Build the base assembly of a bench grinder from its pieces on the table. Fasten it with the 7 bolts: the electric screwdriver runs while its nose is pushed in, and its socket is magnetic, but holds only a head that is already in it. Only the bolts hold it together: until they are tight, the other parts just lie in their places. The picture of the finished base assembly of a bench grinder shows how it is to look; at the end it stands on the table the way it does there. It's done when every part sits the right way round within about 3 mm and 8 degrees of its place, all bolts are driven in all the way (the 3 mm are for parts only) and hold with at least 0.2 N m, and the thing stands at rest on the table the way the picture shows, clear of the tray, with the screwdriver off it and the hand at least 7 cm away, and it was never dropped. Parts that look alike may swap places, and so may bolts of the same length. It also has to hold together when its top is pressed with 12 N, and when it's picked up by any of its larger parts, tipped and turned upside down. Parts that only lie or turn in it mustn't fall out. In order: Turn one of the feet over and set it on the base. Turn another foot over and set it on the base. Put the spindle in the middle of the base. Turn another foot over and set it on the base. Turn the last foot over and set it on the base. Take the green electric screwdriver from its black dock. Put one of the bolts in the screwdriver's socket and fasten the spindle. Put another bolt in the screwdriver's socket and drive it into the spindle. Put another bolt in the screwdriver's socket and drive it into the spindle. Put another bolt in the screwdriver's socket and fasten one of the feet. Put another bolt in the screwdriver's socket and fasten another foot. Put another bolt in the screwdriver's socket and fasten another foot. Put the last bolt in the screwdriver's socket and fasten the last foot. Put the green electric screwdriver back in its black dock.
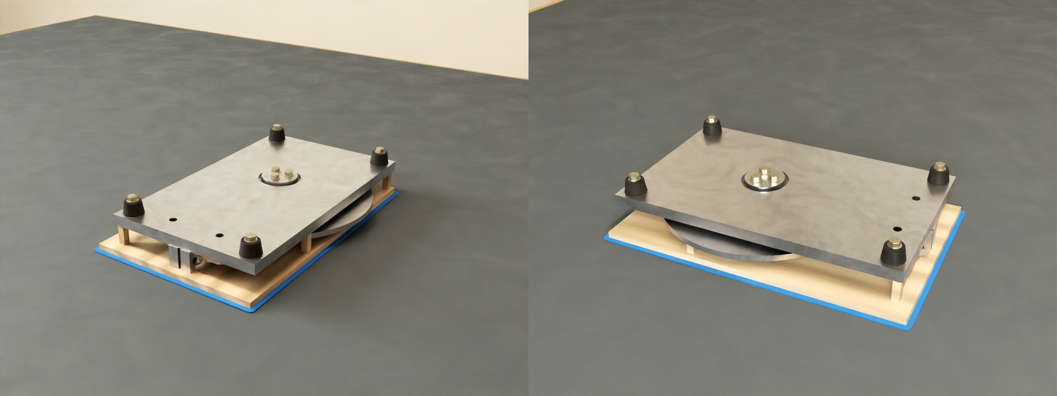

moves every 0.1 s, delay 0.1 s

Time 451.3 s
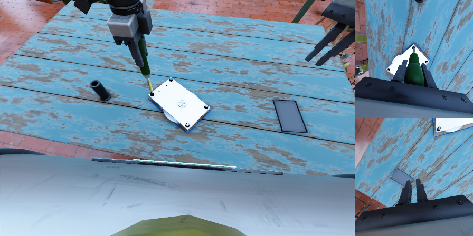C565 R580554313500600500428500569013e623525261 L473568330501600500516499599034e407506300 E504564

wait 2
L500499501
hold
L501499500
L501498499
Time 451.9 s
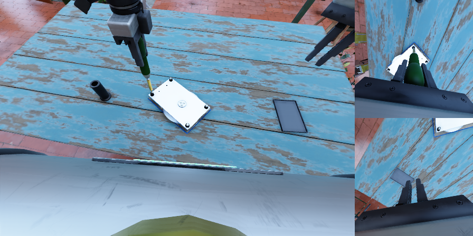C565 R580554312500600500428500569013e623525261 L473568330501600500516500599034e407506300 E504564

hold
L500498499
L500498499
hold
L499500500
